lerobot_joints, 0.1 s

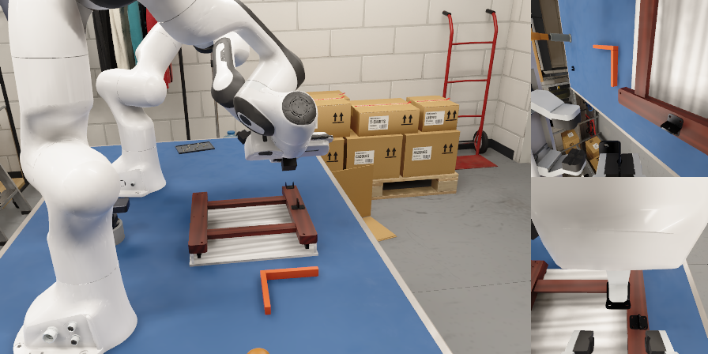R joints 34 3 -6 139 83 44 -129, 481 -43 218, 0 78 -63, 100 0 0, 41. L joints -51 54 77 144 -19 6 31, 480 13 200, 0 -78 -63, -1 63 -78, 1. Camera 319 -1138 618, 9 92 -38, 99 -12 -3
{"right_j1.pos": 34.4, "right_j2.pos": 3.4, "right_j3.pos": -5.8, "right_j4.pos": 139.0, "right_j5.pos": 82.7, "right_j6.pos": 43.6, "right_j7.pos": -128.8, "right_grip.pos": 51, "left_j1.pos": -50.6, "left_j2.pos": 53.8, "left_j3.pos": 76.5, "left_j4.pos": 143.6, "left_j5.pos": -19.3, "left_j6.pos": 5.9, "left_j7.pos": 30.7, "left_grip.pos": 1}

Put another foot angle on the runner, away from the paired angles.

{"right_j1.pos": 33.1, "right_j2.pos": 1.6, "right_j3.pos": -6.9, "right_j4.pos": 140.6, "right_j5.pos": 79.2, "right_j6.pos": 44.1, "right_j7.pos": -126.9, "right_grip.pos": 51, "left_j1.pos": -51.5, "left_j2.pos": 53.4, "left_j3.pos": 77.2, "left_j4.pos": 144.2, "left_j5.pos": -19.5, "left_j6.pos": 6.4, "left_j7.pos": 30.5, "left_grip.pos": 0}
